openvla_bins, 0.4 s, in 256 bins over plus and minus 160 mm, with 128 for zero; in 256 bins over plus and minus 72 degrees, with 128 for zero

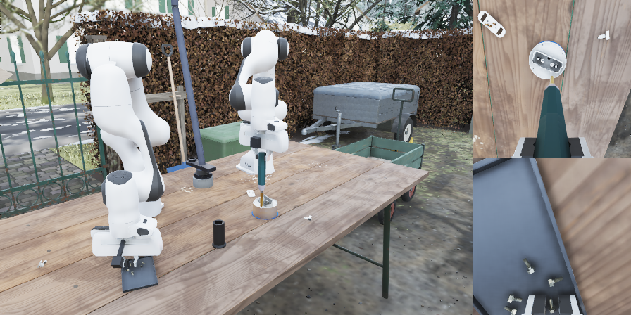R -324 320 1027, 0 95 30, -100 1 -1, 11. L 95 -3 1255, 0 96 29, 76 19 -62, 28. Camera 1387, 0 -95 -30

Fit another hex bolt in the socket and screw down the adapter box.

129 129 123 128 114 124 36 128 128 128 128 128 128 1
